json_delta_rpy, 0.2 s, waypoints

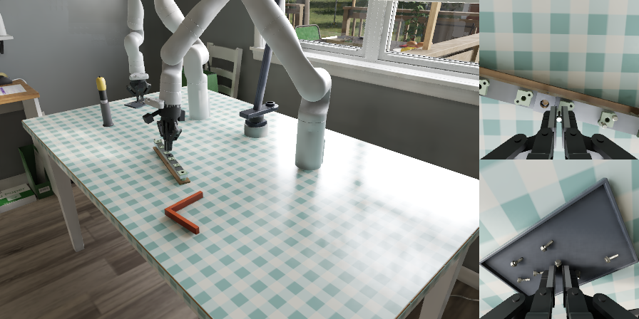R 162 -725 790, -7 -21 -97, 94 -34 0, 8. L 410 -15 828, 16 1 -99, 2 -100 0, 5. Camera 981 1032 1339, -59 -68 -44, -76 65 -1

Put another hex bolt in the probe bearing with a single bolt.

{"right": {"position": {"x": -0.1, "y": 0.0, "z": -2.0}, "rotation": {"roll": 0.0, "pitch": 0.1, "yaw": 0.0}, "grip": 0.11}, "left": {"position": {"x": 6.7, "y": 0.4, "z": -2.1}, "rotation": {"roll": -0.3, "pitch": 8.3, "yaw": -0.1}, "grip": 0.00}}
